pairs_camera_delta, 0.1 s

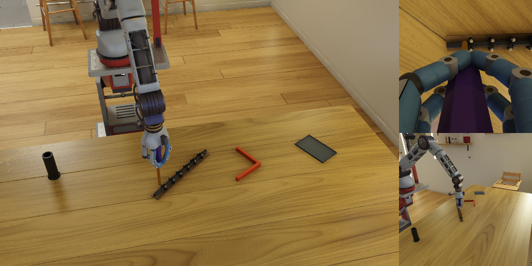R -147 96 1383, 1 76 65, 62 -52 59, 0, tips 21 -1 143, 18 10 146, -18 8 144, -18 -8 145. Base. Camera 1125, 1 -76 -64

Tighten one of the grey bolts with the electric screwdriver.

position x=+0 y=-1 z=+0 rotation rx=-0.1 ry=+0.1 rz=+0.0 thumb thumb_x=-3 thumb_y=+18 thumb_z=-11 index index_x=+0 index_y=-36 index_z=-24 middle middle_x=+0 middle_y=-31 middle_z=-21 ring ring_x=+0 ring_y=+36 ring_z=-24 | base forward=+0 left=+0 turn_left=+0.0
